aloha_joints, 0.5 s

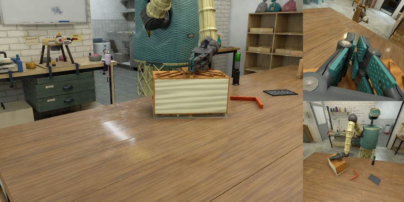R joints 130 2 -8 113 60 66 164, 768 -499 220, 46 -86 -20, -87 -48 6, 6. Torso joints 622. Base. Camera 1552 -1230 387, -79 54 -29, 56 83 -1
[2.267, 0.032, -0.137, 1.976, 1.040, 1.144, 2.869, 0.06, 0.622, 0.000, 0.000, 0.000]

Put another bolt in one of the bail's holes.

[2.259, 0.033, -0.136, 1.974, 1.037, 1.147, 2.875, 0.00, 0.622, 0.000, 0.000, 0.000]
